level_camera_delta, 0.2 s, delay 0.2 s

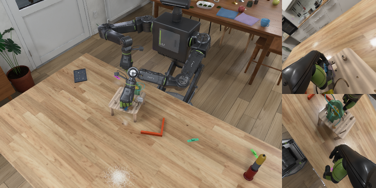R -92 986 1220, 14 87 48, -25 50 -83, 14, tips 17 27 107, 17 68 108, 6 44 74, -10 40 66, -21 39 60. L -118 1031 910, -2 100 0, 35 1 94, 5, tips 18 -32 106, 18 -60 108, 6 -45 63, -10 -43 56, -22 -42 51. Base. Camera 1890, -1 71 70, 100 2 0

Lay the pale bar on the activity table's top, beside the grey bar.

R500500500500500500500t500500500i500500500m500499499r500500499l500500500 L500502500500500500499t500500499i500500499m500500500r500500500l500500500 B500500500
